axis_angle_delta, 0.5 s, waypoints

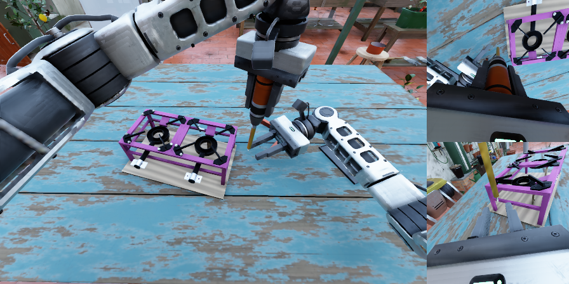R 406 -118 92, -34 91 -22, 94 35 0, 30. L 401 -95 248, 0 0 -100, 62 78 0, 34. Base. Head 0 50. Camera 117 0 470, 64 0 -77, 0 -100 0

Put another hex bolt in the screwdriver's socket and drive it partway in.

right position: 0.9 -8.4 -0.4; rotation: -0.36 -0.89 0.29 28.2; gripper: 11.0
left position: 5.1 6.1 3.0; rotation: -0.02 -0.79 0.61 0.1; gripper: 2.4
base: 0.0 0.0 0.0
